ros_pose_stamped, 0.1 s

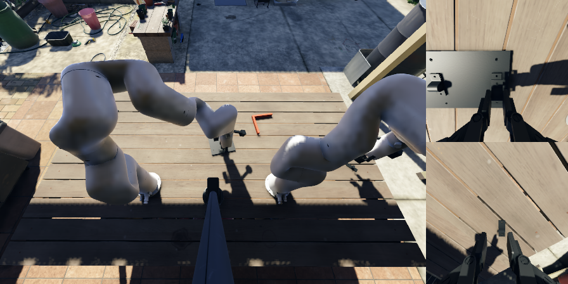R 177 -724 108, -6 7 -100, 70 -71 -9, 34. L 262 -54 69, 1 0 -100, -98 -21 -1, 19. Camera -97 0 788, 46 0 -89, 0 -100 0
right_pose: {position: {x: 0.1772, y: -0.7235, z: 0.1082}, orientation: {x: -0.925, y: -0.378, z: 0.017, w: 0.042}}
right_gripper: {position: 0.0337}
left_pose: {position: {x: 0.2624, y: -0.0540, z: 0.0689}, orientation: {x: -0.777, y: 0.629, z: -0.002, w: 0.002}}
left_gripper: {position: 0.0188}

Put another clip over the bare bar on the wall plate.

right_pose: {position: {x: 0.1625, y: -0.7460, z: 0.0893}, orientation: {x: -0.921, y: -0.391, z: 0.003, w: 0.008}}
left_pose: {position: {x: 0.2625, y: -0.0541, z: 0.0691}, orientation: {x: -0.777, y: 0.629, z: -0.002, w: 0.002}}
left_gripper: {position: 0.0000}
